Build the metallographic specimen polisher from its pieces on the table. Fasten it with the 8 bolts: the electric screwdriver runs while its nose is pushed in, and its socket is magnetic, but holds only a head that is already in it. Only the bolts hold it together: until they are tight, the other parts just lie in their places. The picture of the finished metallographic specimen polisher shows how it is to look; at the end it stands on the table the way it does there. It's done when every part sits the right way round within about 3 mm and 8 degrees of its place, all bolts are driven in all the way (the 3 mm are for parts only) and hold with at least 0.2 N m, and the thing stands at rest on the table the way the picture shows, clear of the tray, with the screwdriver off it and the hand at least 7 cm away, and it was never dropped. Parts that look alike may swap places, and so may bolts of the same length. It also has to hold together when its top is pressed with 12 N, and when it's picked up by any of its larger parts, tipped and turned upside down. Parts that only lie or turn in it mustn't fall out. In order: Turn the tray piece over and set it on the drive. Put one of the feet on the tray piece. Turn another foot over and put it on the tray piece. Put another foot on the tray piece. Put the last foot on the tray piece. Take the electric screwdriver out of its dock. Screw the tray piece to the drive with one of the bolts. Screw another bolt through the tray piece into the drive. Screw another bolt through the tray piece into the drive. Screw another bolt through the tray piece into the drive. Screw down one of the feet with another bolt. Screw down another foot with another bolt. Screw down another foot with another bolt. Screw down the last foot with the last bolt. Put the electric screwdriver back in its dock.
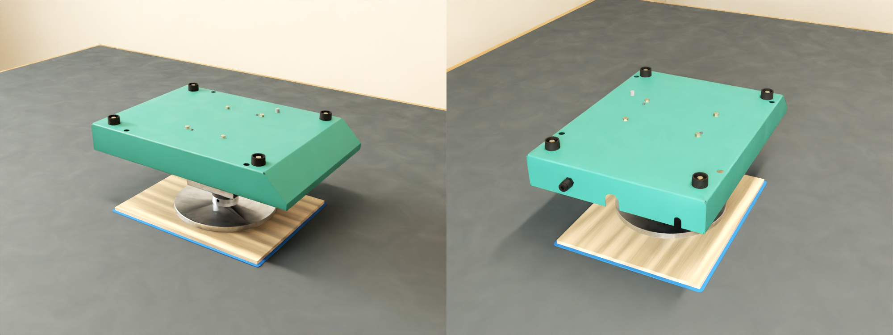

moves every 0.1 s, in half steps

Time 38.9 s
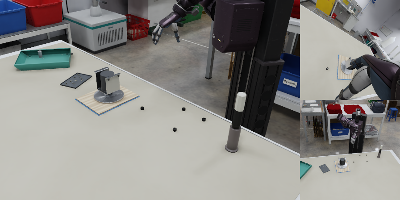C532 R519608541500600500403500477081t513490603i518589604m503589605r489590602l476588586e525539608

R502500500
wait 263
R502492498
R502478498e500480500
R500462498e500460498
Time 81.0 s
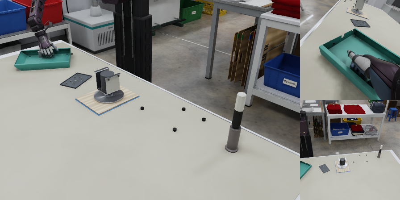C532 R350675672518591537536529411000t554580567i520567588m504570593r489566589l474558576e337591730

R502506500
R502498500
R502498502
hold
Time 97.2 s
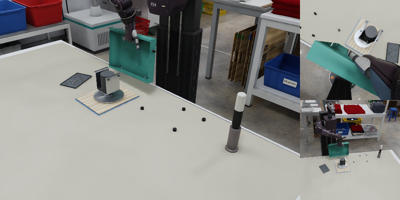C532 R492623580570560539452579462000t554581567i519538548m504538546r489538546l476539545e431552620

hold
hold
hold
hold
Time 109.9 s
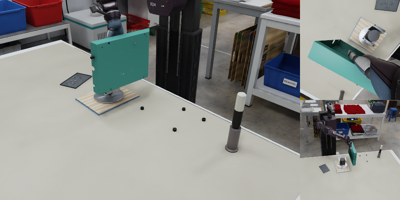C532 R474606510549537421480593530000t554581567i519537548m504538546r489538546l476539545e451560604

R491554513
R488546521
R478532528500500498500
R471522535500498496500
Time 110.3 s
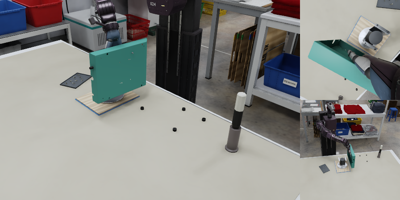C532 R471616513549536421480593530000t554581567i519537548m504538546r489538546l476539545e445565607

R467512537500500496500
R469508537500500496500
R471506535500500498500
R473504533500500498500
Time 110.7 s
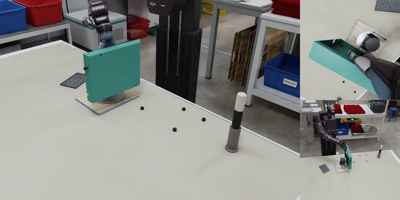C532 R464619521550533420482594528000t554581567i519537548m504538546r489538546l476539545e436566613

R473504533500500498500
R473504533500498496500
R473506531500498496500
R473508531500500496500
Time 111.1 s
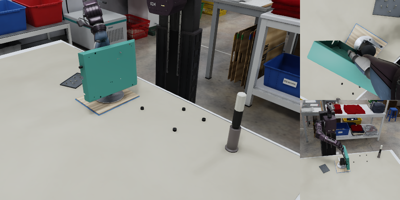C532 R458621526551530420484595526000t554581567i519537548m504538546r489538546l476539545e429567620

R475512530500500498500
R475514530500500498500
R475516530500500498500
R474516528500500498500
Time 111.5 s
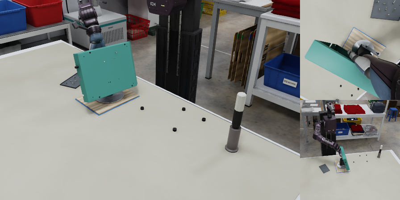C532 R451624533551527419486596524000t554581567i519537548m504538546r489538546l476539545e423570626

R476520526500500498500
R476524526498500496500
R478526526498500496500
R480528524495500494500
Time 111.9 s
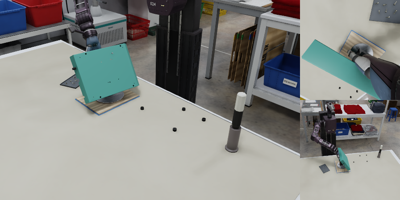C532 R447629537552524418489597521000t554581567i519537548m504538546r489537545l476539545e419575632

R480530522495498494500
R480532522495498494500
R480532522495500494500
R480532522493500495500
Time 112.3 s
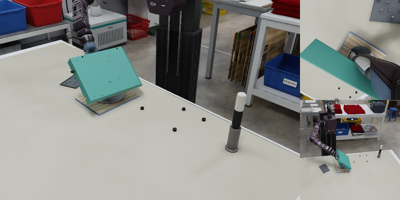C532 R442637541553517417494598517000t553581567i519537548m504538546r489537545l476539545e418583637

R480534522493500495500
R480536520493500493500
R482534518493498493500
R479534516493498495500
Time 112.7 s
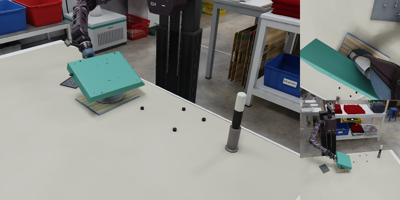C532 R440643544553510416500599512000t553581567i519536549m504538547r489537545l476539545e418592642

R479536516492498497500
R489538513492498497500
R497530508496498496500
R499526506498498498500
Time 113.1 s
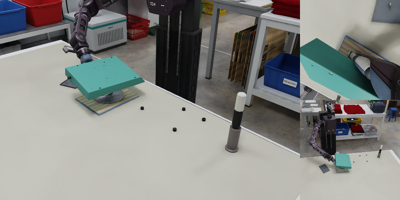C532 R437651546553502415505600506000t552582566i519536548m504537547r489537545l476539545e420600644

R500524504498498498500
R500520504
R500518504498498500500
R502516504
